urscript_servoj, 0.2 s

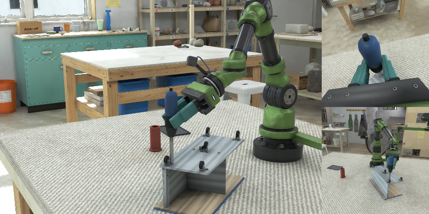R joints -4 19 31 106 -101 41 -89, 529 181 243, 85 -5 -53, -5 -100 0, 33. Camera 1087 1149 540, -46 -85 -23, -88 48 -2
servoj([-0.0613, 0.3402, 0.5329, 1.8464, -1.7684, 0.7115, -1.5453])
rq_move(166)

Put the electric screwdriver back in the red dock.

servoj([-0.0543, 0.3263, 0.5397, 1.8302, -1.7156, 0.7096, -1.5997])
rq_move(255)
